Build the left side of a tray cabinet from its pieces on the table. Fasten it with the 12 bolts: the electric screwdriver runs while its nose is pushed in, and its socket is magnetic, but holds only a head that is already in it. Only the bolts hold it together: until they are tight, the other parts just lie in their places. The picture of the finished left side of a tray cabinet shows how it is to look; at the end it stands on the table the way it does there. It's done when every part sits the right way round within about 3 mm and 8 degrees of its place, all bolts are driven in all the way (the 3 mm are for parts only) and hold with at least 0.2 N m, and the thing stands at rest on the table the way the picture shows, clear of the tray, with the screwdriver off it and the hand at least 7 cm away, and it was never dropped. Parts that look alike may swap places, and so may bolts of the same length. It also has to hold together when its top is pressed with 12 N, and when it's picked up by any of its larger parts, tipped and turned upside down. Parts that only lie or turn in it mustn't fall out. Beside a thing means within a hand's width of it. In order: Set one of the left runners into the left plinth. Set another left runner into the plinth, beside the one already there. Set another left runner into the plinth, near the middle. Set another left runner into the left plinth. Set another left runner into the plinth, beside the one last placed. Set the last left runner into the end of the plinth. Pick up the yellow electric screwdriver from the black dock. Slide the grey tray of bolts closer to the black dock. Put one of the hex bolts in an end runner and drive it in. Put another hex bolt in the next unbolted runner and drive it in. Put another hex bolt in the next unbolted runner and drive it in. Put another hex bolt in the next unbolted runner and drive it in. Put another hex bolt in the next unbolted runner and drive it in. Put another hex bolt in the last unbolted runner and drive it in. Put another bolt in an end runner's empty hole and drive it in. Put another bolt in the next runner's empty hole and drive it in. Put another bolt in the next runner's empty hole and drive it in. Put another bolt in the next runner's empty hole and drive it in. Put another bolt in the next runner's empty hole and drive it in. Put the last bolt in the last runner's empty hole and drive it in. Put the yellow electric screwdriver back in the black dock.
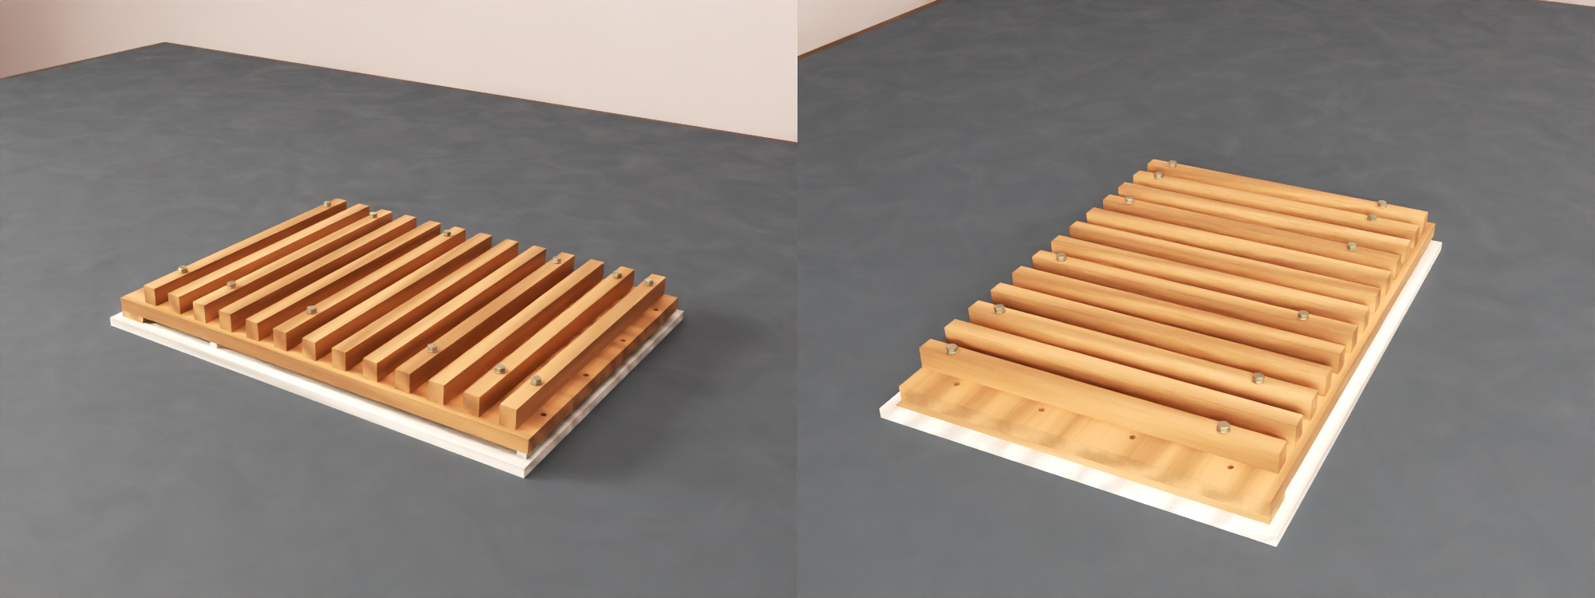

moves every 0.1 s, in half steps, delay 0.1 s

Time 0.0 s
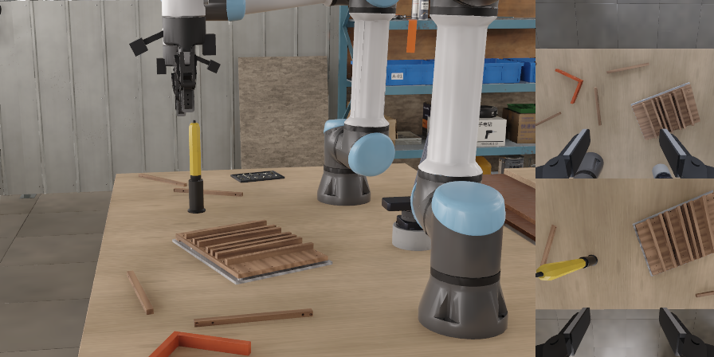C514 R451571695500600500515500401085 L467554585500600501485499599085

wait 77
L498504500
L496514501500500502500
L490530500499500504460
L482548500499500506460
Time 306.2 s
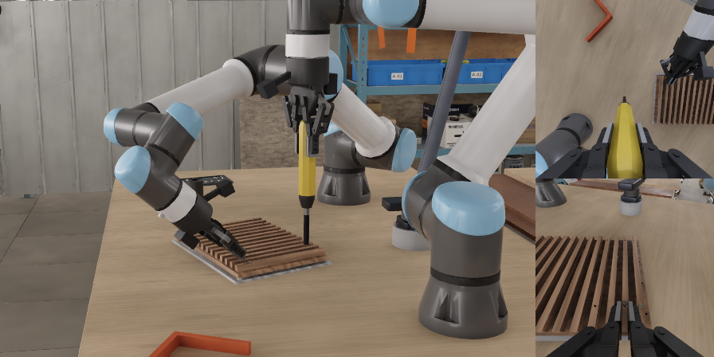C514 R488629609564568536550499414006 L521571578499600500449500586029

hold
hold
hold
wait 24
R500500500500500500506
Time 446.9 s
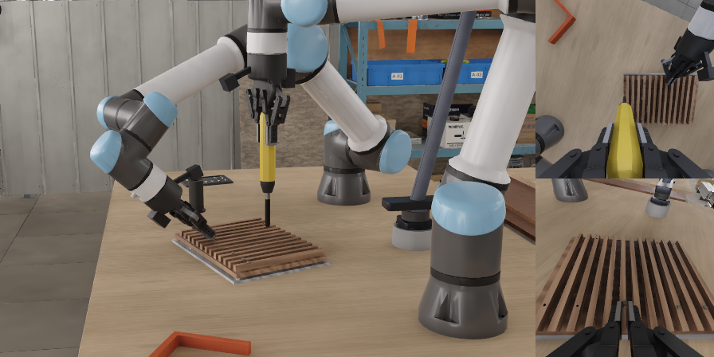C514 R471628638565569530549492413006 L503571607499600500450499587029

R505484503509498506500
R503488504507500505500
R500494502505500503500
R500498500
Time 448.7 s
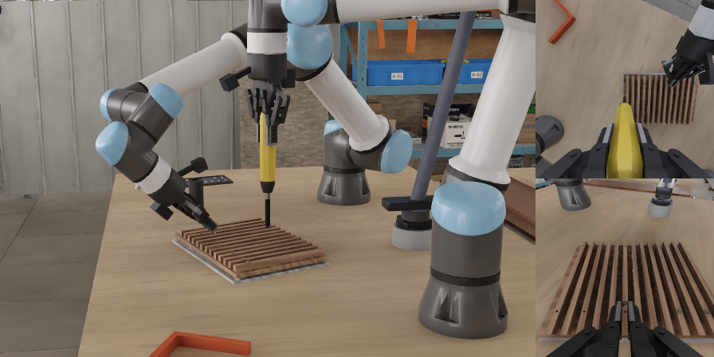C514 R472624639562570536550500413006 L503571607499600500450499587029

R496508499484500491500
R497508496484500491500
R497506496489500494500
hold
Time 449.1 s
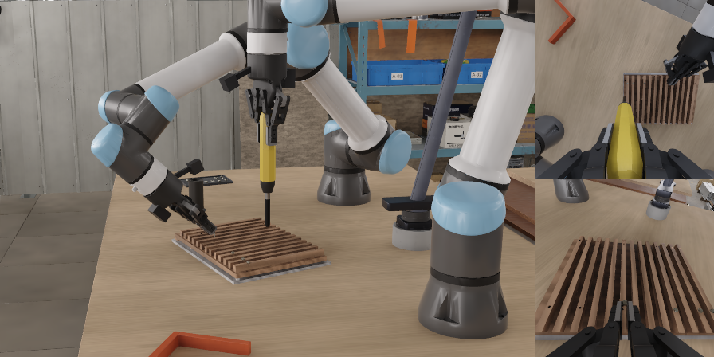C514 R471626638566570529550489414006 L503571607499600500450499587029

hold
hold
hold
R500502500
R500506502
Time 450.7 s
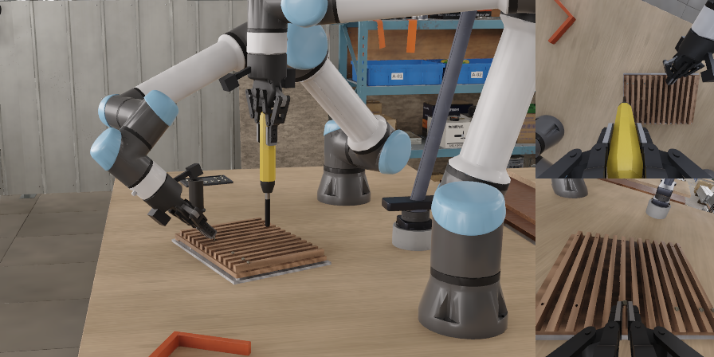C514 R471628638566570527549486414006 L503571607499600500450499587029

R500502500
R500504500
hold
R500502500
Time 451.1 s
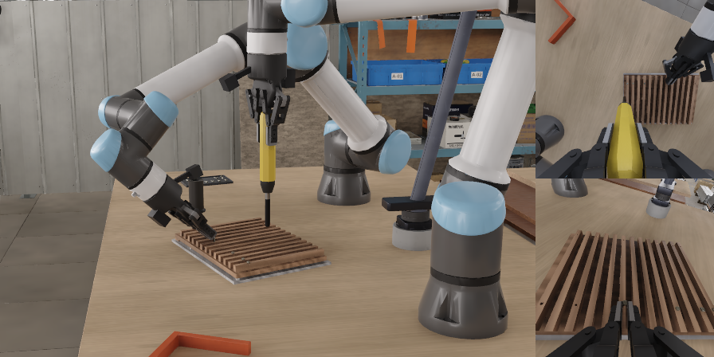C514 R471628638566570527549486414006 L503571607499600500450499587029

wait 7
R500500500
R500496500
hold
hold
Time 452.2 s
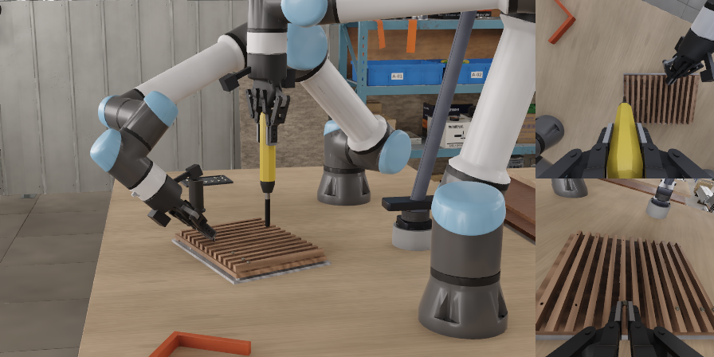C514 R471628638566570527549486414006 L503571607499600500450499587029

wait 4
R500498500502500498500
hold
hold
R500502498
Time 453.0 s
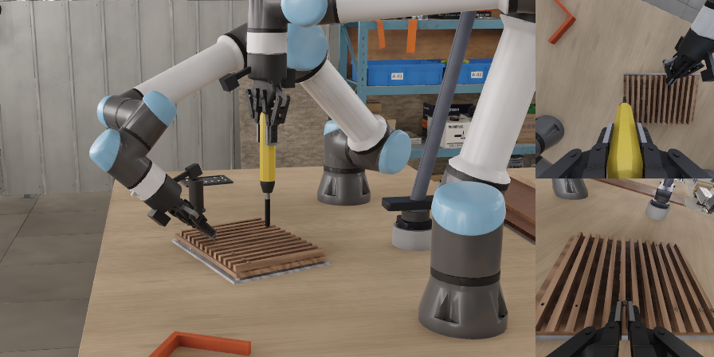C514 R471628638567569528549486414006 L503571607499600500450499587029

hold
R500500500
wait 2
R500502500
hold
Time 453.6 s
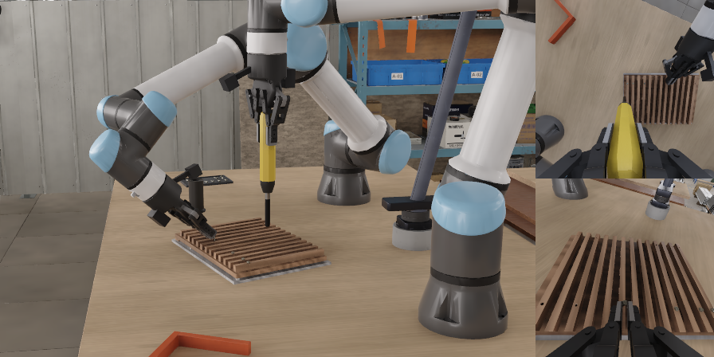C514 R471628638567569528549486414006 L503571607499600500450499587029

R500504500
hold
hold
R500502500
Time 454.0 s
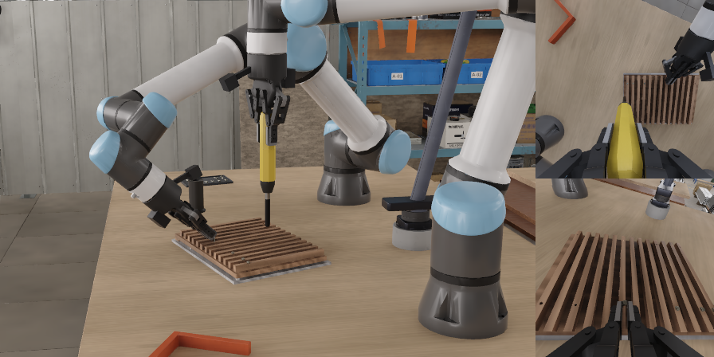C514 R471628638567569528549486414006 L503571607499600500450499587029

hold
hold
hold
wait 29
R500500500500500500506
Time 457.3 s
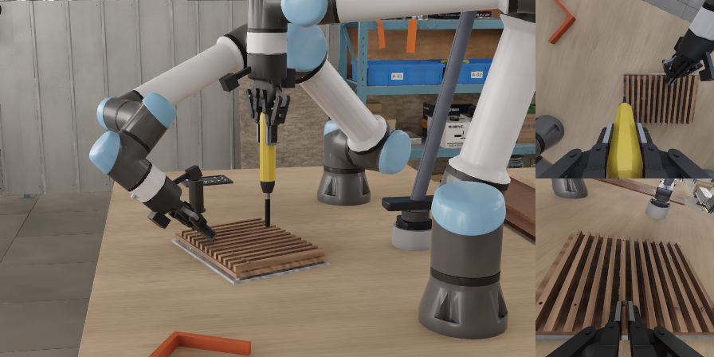C514 R471629638567569528549486414006 L503571607499600500450499587029

hold
hold
hold
hold
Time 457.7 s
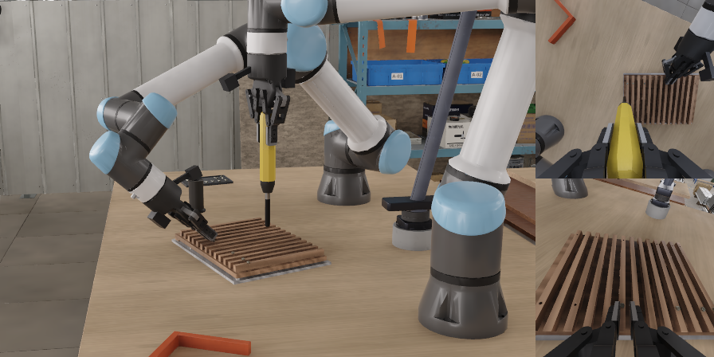C514 R471629638567569528549486414012 L503571607499600500450499587029

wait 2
L498498502
R500496500 L491500508
R498490500 L481504516
R496482503 L467510527
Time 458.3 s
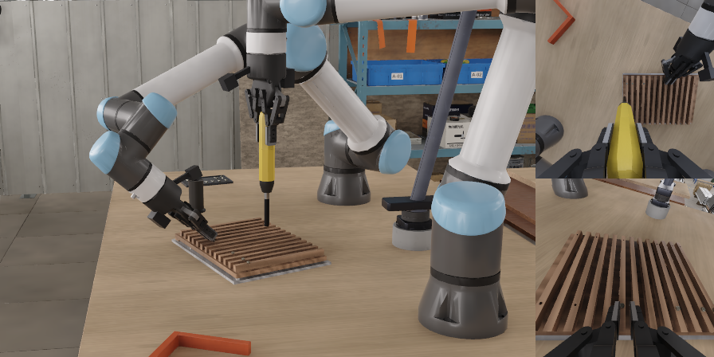C514 R471628638567569528549486414012 L502571608499600500450499587029

R496476511502502502500 L451514542
R491474526505504505500 L439516555
R484474544508508509500 L433518562
R476480564511512514500 L428520567502500500500
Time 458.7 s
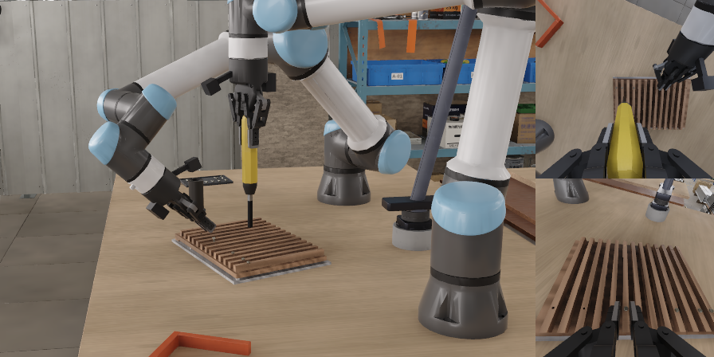C514 R470624641566569528548489413012 L492574616499600500450500587029

R469492581514514520500 L428522567
R464498597516518521500 L431522562
R463502603517520523500 L441520552
R461504603517520523500 L455514539
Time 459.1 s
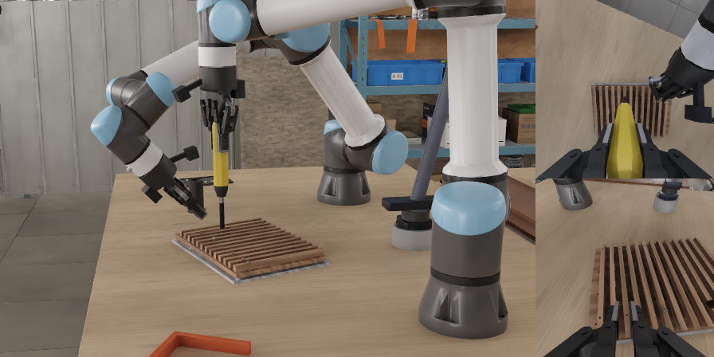C514 R463621658561575528539503408012 L477579631500600500450500587029

R461504601517520523500 L470506526
R461504603515520526500 L485502515
R465502601515520526500 L495500505500500500500
R465502603515520524500
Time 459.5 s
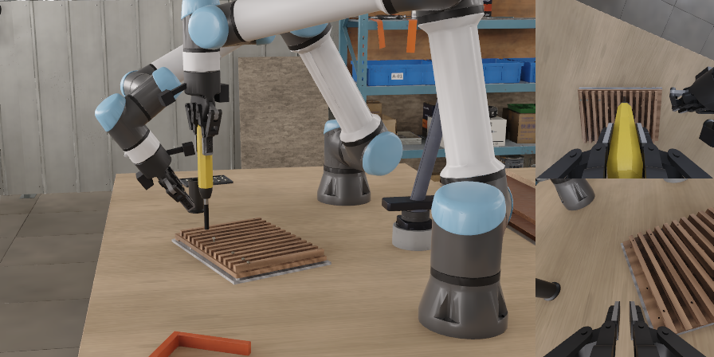C514 R455622681552581528521519404012 L469582637500600501451500587029

R463502603513520524500 L500496500
R463502601513522524500
R463502603513522524500
R465504605511522524500
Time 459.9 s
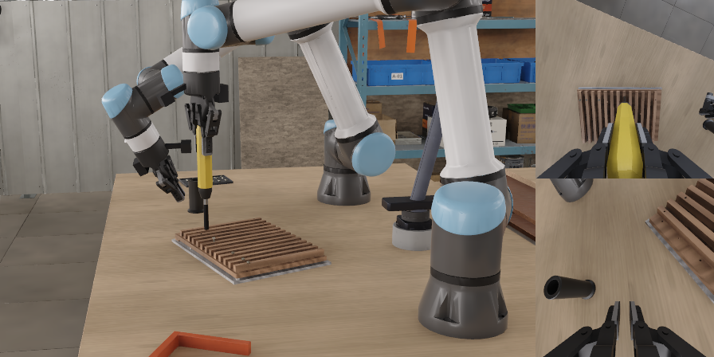C514 R447623703542586528500531405012 L469582637500600501451500587029

R468504606511522524500
R476506609511522524500
R486506607511524524500
R498504602509524525500
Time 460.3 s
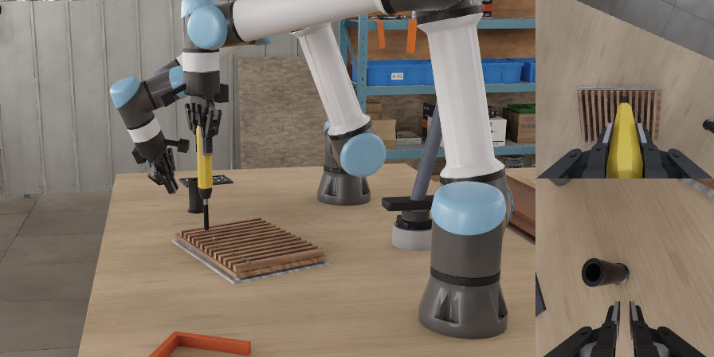C514 R440624727532591528478536409012 L469582637500600501450500587029

R508502604509522525500
R513502609507524525500
R511502610507524525500
R511502608507524523500
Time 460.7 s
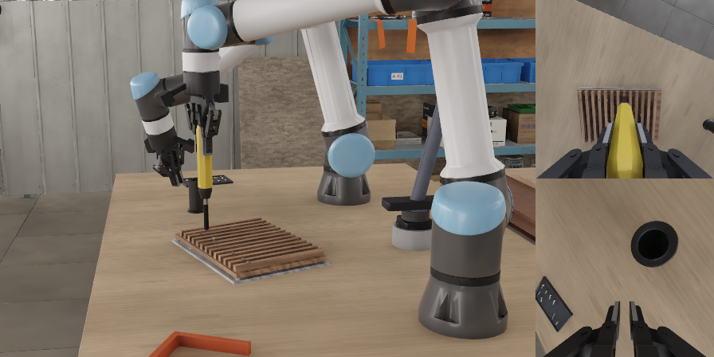C514 R441625750521594528455535418012 L469582637500600501450500587029

R513500609505526524500
R513500608505524524500
R513502608505524524500
R512506606503526524500
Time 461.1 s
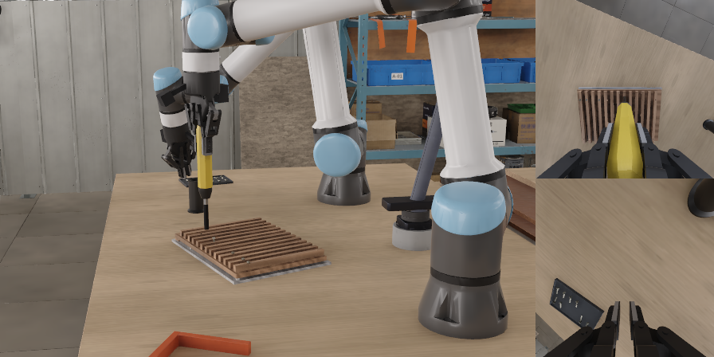C514 R444625774509596528435527429012 L469582637500600501450500587029

R513506608503526524500
R513506608502524522500
R513506609500524522500
R512506604500524522500
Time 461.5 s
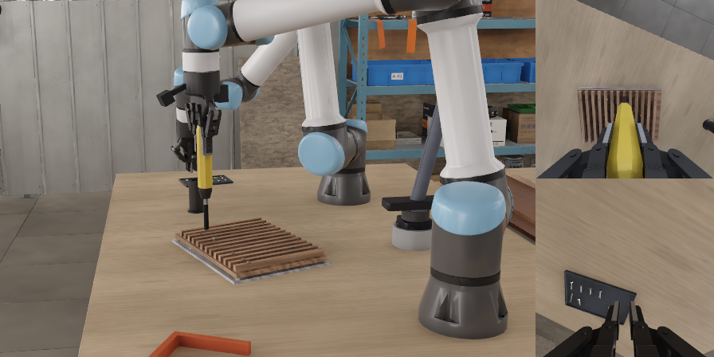C514 R447626797499596528419515444012 L469582637500600501450500587029

R511504589500522520500
R510502571499516515500
R504500550500510510500
R502498530501506506500
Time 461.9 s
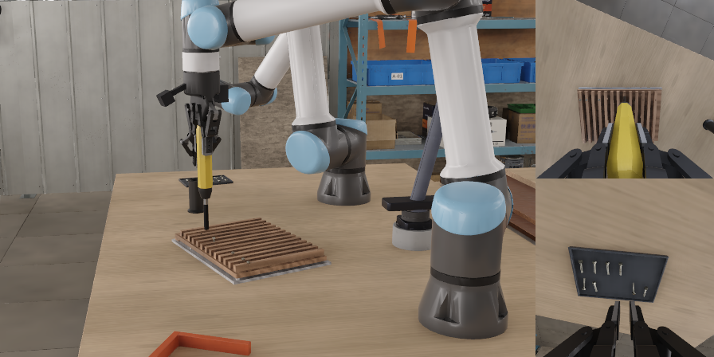C514 R450627817490596527410502457012 L469582637500600501450500587029

R500498510
hold
hold
R500500500
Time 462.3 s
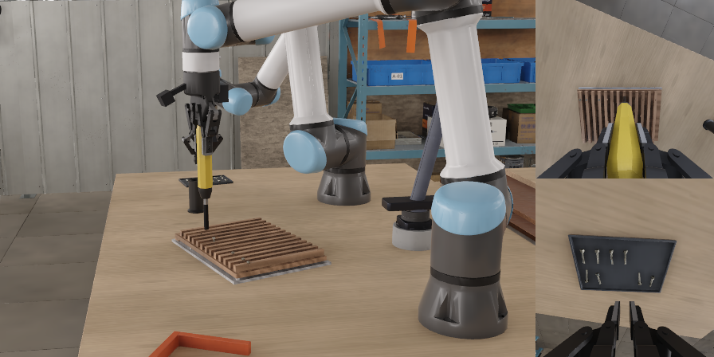C514 R450627821488595528408500460012 L469582637500600500451500587029

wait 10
L500500502
L505502503
L507504503
L507504503
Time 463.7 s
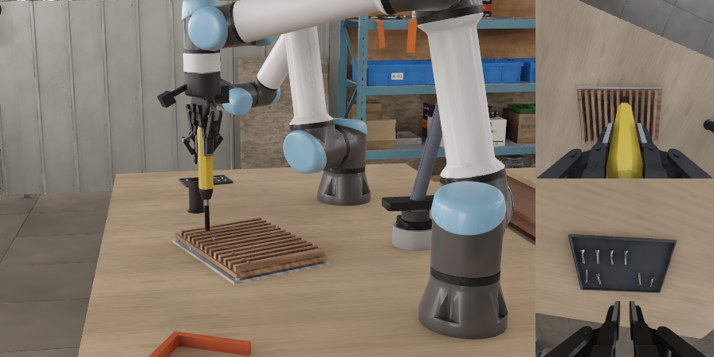C514 R450627821488595528408500460012 L470582638500600500450500587029

L507506505
L507506507
L509506504
L509506504
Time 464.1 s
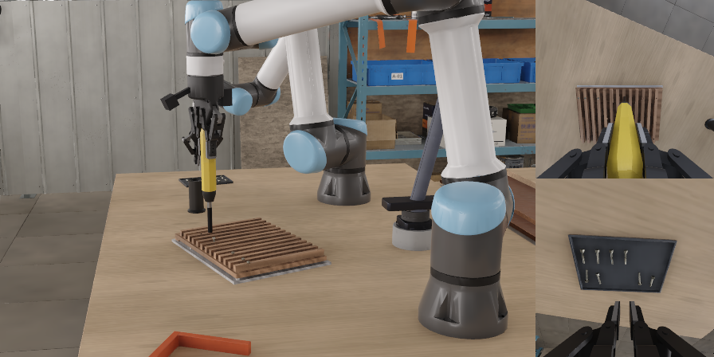C514 R450627821488595528408500460012 L471584639500600500450500587029

L507504505
L505506503
L502506502
hold
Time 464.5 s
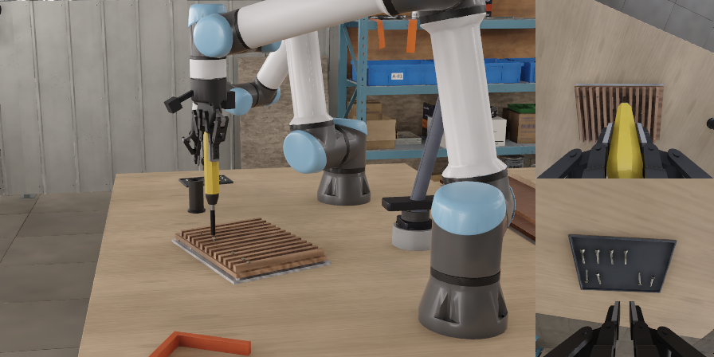C514 R450627821488595528408500460012 L473586639500600500451500587029

L500500500
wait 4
L500500500
L500502500
L500504500
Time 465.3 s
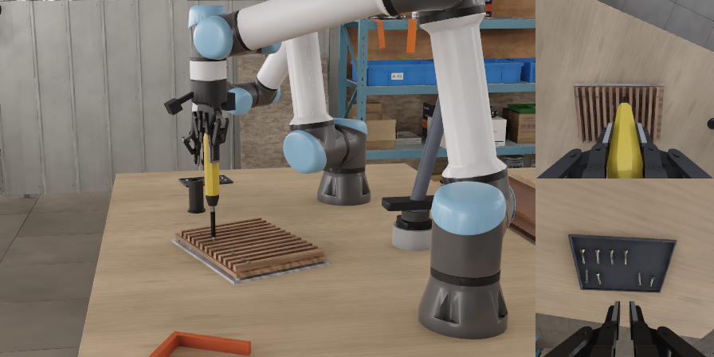C514 R450627821488595528408500460012 L473586639500600500450500587029

L500502500
L500502500
L500502500
L500504500
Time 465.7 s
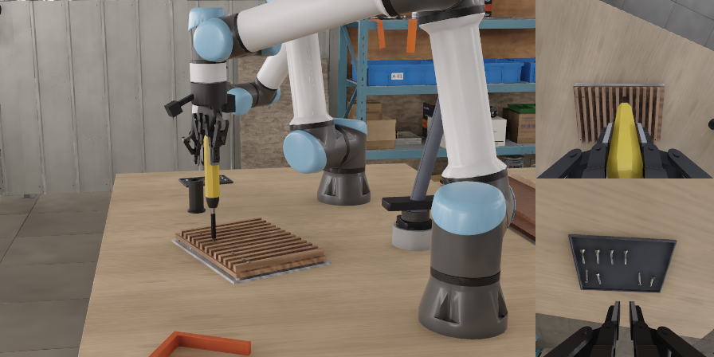C514 R450627821488595528408500460012 L473588639500600500450500587029

hold
hold
L500502500
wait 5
L500504500
L500506500
hold
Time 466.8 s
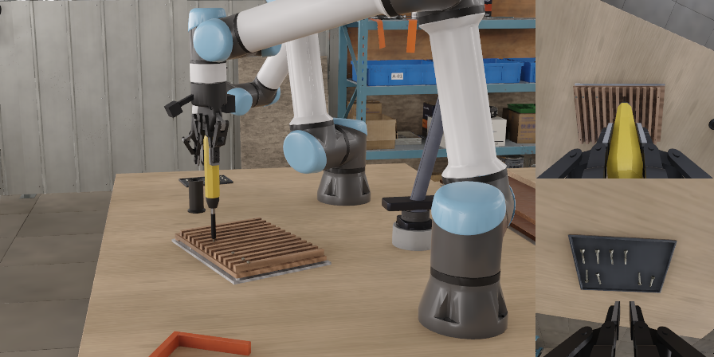C514 R450627821488595528408500460012 L473588639500600500450500587029

L500506500
hold
L500506500
L500506500
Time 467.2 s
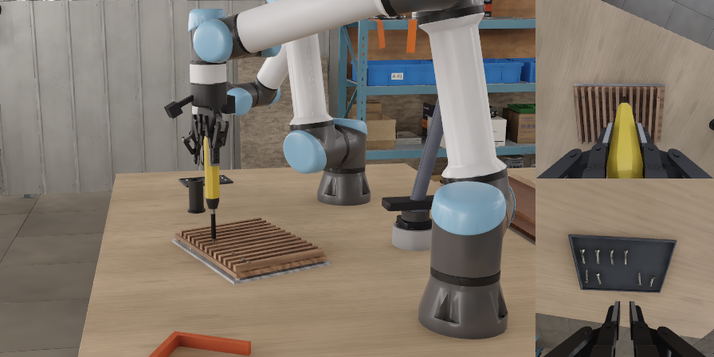C514 R450627821488595528408500460012 L473588639500600500450500587029

hold
L500506500
hold
hold
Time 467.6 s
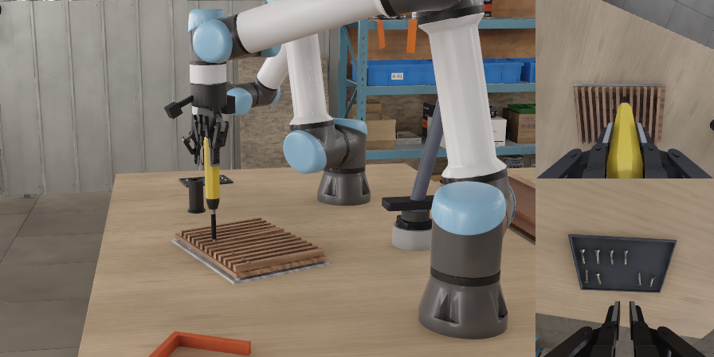C514 R450627821488595528408500460012 L473588639501600500450500587029

L500506500
hold
L500508500
hold
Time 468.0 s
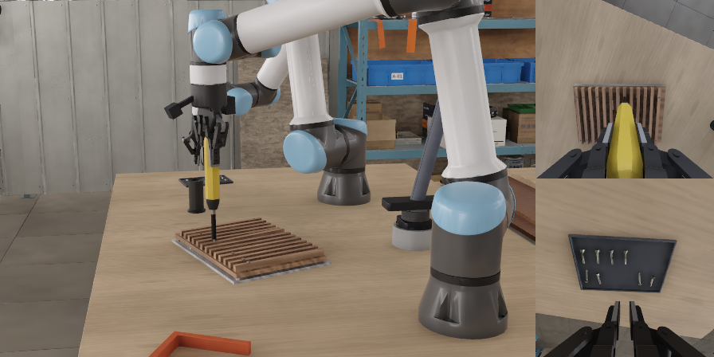C514 R450627821488595528408500460012 L473588639501600500450500587029

hold
hold
hold
hold
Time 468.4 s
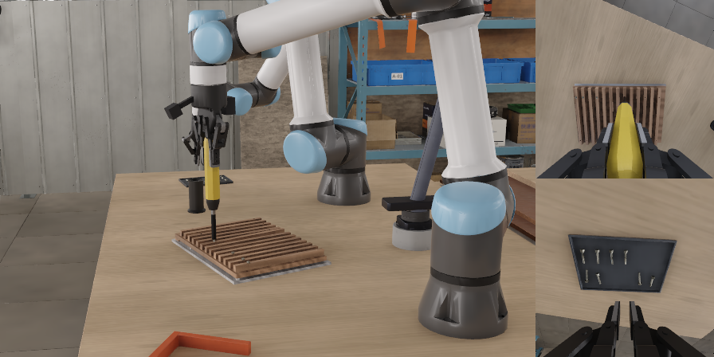C514 R450627821488595528408500460012 L473589639501600500450500587029

hold
hold
hold
hold
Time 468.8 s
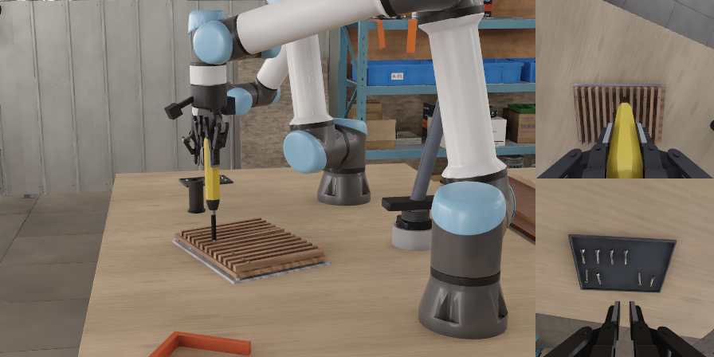C514 R450627821488595528408500460012 L473589639501600500450500587029

hold
L500500500
L500486500
L498474500
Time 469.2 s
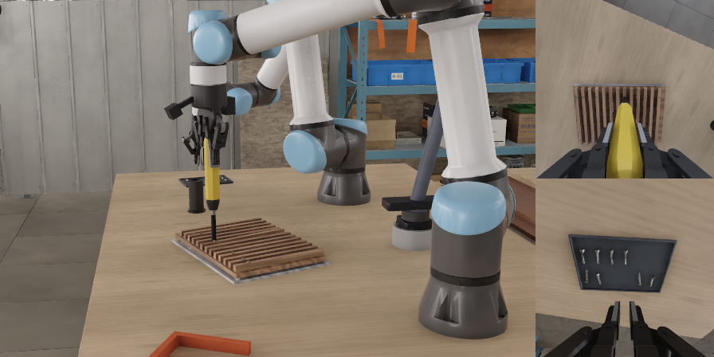C514 R450627821488595528408500460012 L473588639501600500450500587029

L498470500
L500476500
L500488500
hold
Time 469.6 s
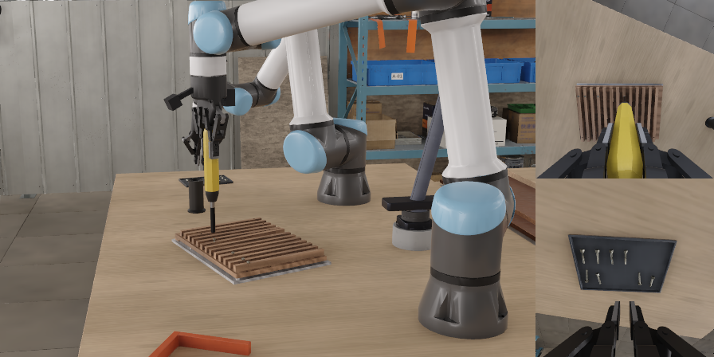C514 R450627821488595528408500460012 L473584639500600500450500587029

hold
hold
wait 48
R501500496500496500500 L505496495
R504500487502490498488 L512492488
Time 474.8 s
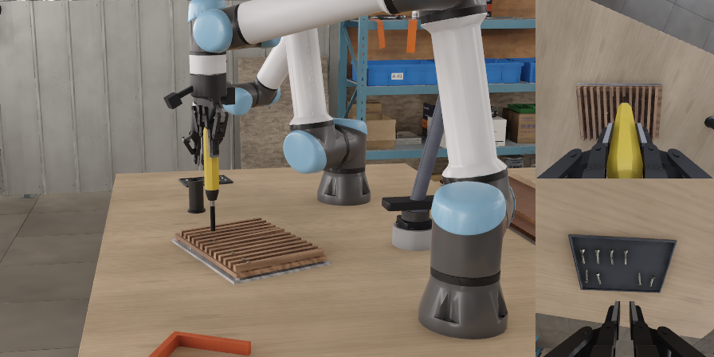C514 R450627821488595528409500459012 L473583639500600500450500587029

R511498473503476493500 L526486475
R519496460502462487500 L541480459
R523496442501450484500 L554474443
R529498427502440481500 L565472428
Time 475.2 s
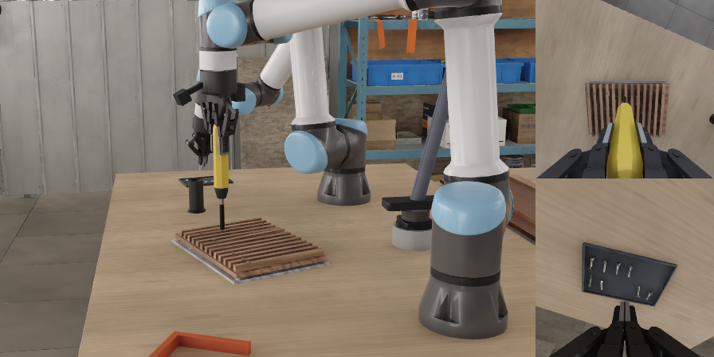C514 R453626814488596527420507441000 L480580632500600501451499587029

R532498422504434481500 L571470423
R532498424502436481500 L571468427
R531498421502434481500 L567470434
R532498422502432481500 L556474442
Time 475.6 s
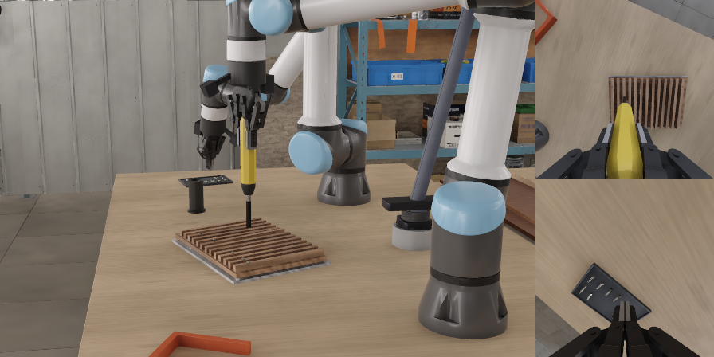C514 R460626797489596524459518410000 L495574616499600501451499587029

R530498425502434481500 L540480455
R531498421500434482500 L526484468
R533498420501432484500 L515492483
R535498420501432484500
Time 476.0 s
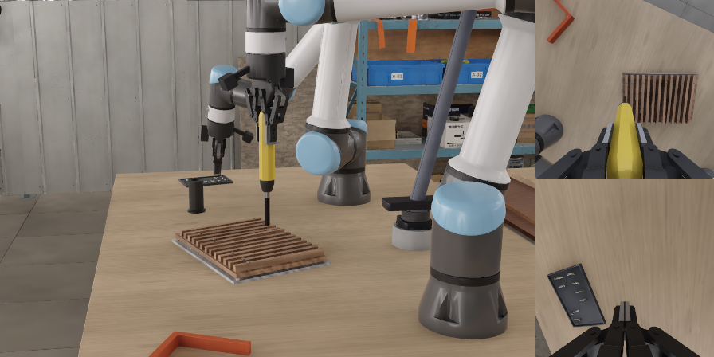C514 R467626780491597521511522403000 L503571608500600501451499587029

R535498420501432484500 L500498500
R535496420499432484500
R534496422499432484500
R534498424499432486500
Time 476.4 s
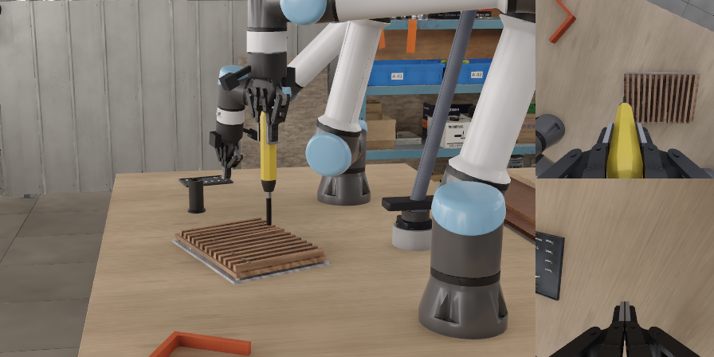C514 R475625762492598518559520422000 L503571607500600500450500587029

R532500422499432486500
R531500421499432486500
R530498423500434488500
R531496421498432488500
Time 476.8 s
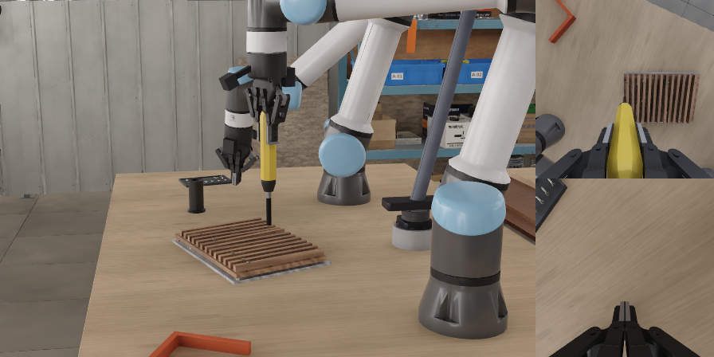C514 R482625745493599516592512463000 L503571607500600500451500587029

R530494423498432488500
R532494422498432488500
R532496422498432488500
R529498421496432489500
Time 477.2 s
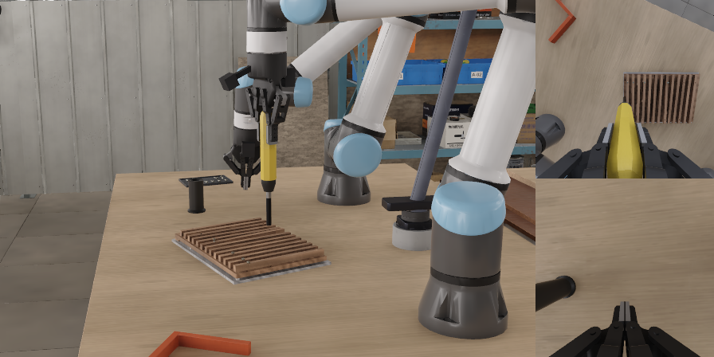C514 R489624728494599513599504513000 L503571607500600500450500587029

R531498419496430491500
R531498421496434491500
R531498419496432491500
R529498421497432493500
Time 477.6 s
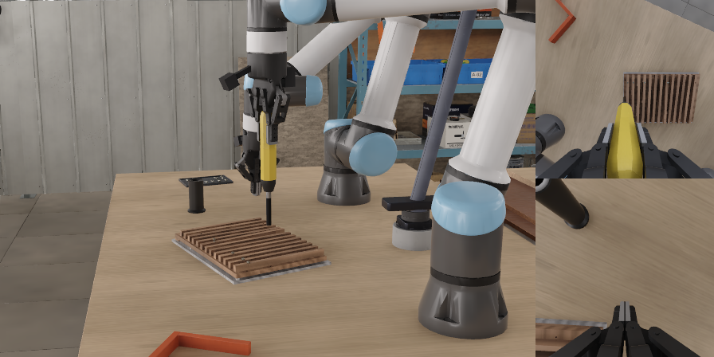C514 R496623710496600509579498561000 L503571607500600500450500587029

R530498423497432493500
R527496421497430493500
R529496421495432493500
R530498423495432493500
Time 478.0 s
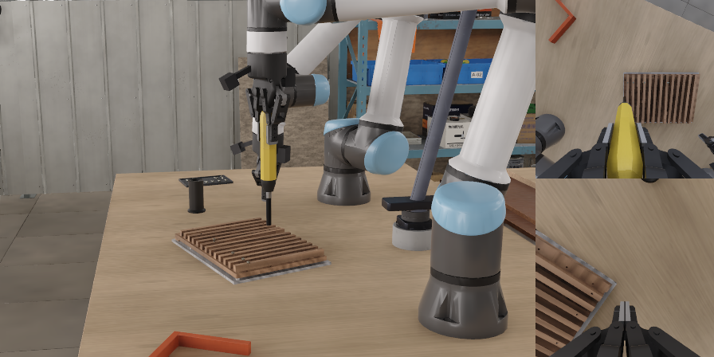C514 R503623693497600507537495593000 L503571607500600500450500587029

R531498419495430495500
R531496419495432495500
R532498422495434495500
R531504431493440497500
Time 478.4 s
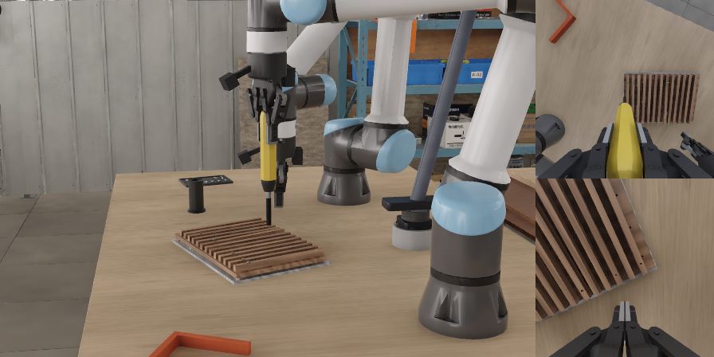C514 R510622676498600503485497599000 L503571607500600500450500587029

R525510442493450497500
R518514456495464497500
R509516474498480498500
R504516489498490500500
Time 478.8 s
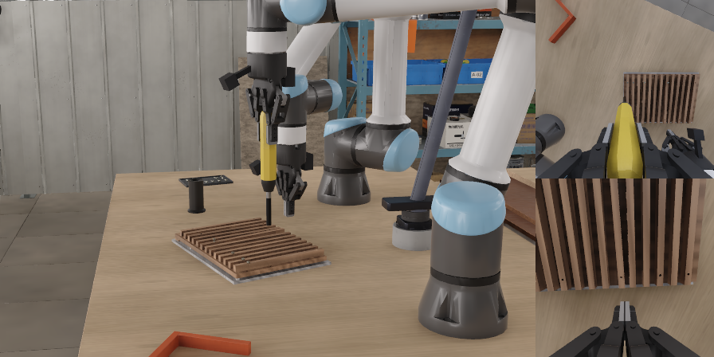C514 R515624665500600501453499588000 L503571607500600500450500587029

R499512496
hold
R500500500
hold
